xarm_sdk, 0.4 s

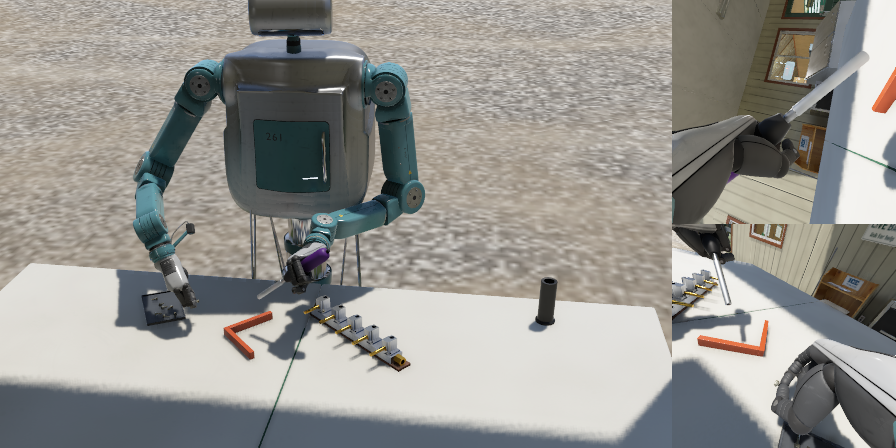R 401 -203 808, -16 33 -93, 93 36 -4, 0, tips 18 40 105, 19 54 107, 7 45 63. L 477 102 905, 75 32 -57, -65 48 -59, 0, tips 35 -64 103, 20 -37 68, 6 -37 66. Base. Camera 2022 437 1841, -89 -15 -43, -16 99 -2
right.set_servo_cartesian([401.5, -202.6, 807.5, -177.8, -21.4, 110.4])
right.set_gripper_position(0)
right.move_thumb(18.0, 40.4, 105.0)
right.move_index(18.9, 54.2, 106.9)
right.move_middle(6.5, 44.9, 62.6)
left.set_servo_cartesian([476.9, 101.6, 905.3, -134.2, 35.0, -96.0])
left.set_gripper_position(0)
left.move_thumb(35.2, -63.8, 103.0)
left.move_index(19.8, -37.2, 68.0)
left.move_middle(5.5, -37.4, 66.5)
base.move(0.0, 0.0, 0.0)

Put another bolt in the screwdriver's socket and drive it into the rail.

right.set_servo_cartesian([432.3, -111.6, 818.0, -170.2, -33.5, 92.9])
right.move_thumb(18.8, 43.5, 103.5)
right.move_index(19.4, 50.3, 104.8)
right.move_middle(6.5, 44.7, 63.2)
left.set_servo_cartesian([490.8, 92.7, 889.8, -135.0, 24.5, -92.0])
left.move_thumb(34.4, -65.6, 102.0)
left.move_index(21.2, -45.2, 57.1)
left.move_middle(6.4, -46.7, 56.8)
